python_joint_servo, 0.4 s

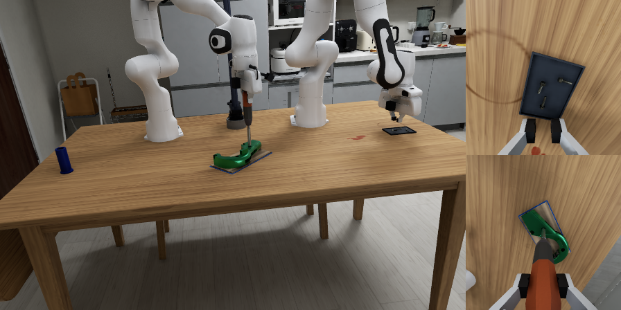R joints 43 0 6 135 0 45 -57, 393 15 233, 0 1 -100, 97 26 1, 30. L joints -11 15 -36 156 39 15 21, 276 675 59, 1 0 -100, 97 26 1, 18. Camera 1608 -130 519, -92 6 -38, 9 99 -7
right.servo_j([0.748, -0.004, 0.096, 2.353, 0.001, 0.786, -0.988])
right.gripper.move(0.030)
left.servo_j([-0.193, 0.264, -0.625, 2.724, 0.678, 0.254, 0.368])
left.gripper.move(0.018)

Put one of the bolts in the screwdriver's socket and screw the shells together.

right.servo_j([0.746, 0.006, 0.097, 2.361, -0.004, 0.768, -0.985])
right.gripper.move(0.000)
